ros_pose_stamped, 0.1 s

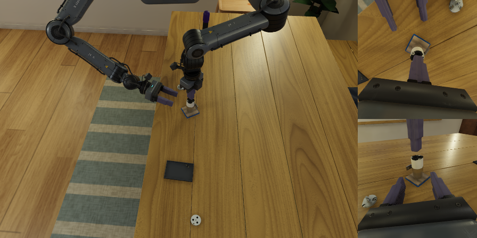R 386 -7 60, 36 91 -20, 93 -34 14, 60. L 418 73 112, -1 0 -100, -69 72 0, 0. Base. Camera 1116 -11 918, -58 3 -81, 5 100 0
right_pose: {position: {x: 0.3863, y: -0.0073, z: 0.0598}, orientation: {x: -0.607, y: -0.480, z: -0.547, w: 0.319}}
right_gripper: {position: 0.0599}
left_pose: {position: {x: 0.4181, y: 0.0727, z: 0.1118}, orientation: {x: 0.372, y: -0.928, z: -0.002, w: 0.002}}
left_gripper: {position: 0.0000}
base: {forward: 0.0000, left: 0.0000, turn_left: 0.000}

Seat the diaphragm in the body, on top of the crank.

left_pose: {position: {x: 0.4181, y: 0.0728, z: 0.1088}, orientation: {x: 0.442, y: -0.897, z: -0.001, w: 0.003}}
base: {forward: 0.0000, left: 0.0001, turn_left: 0.000}
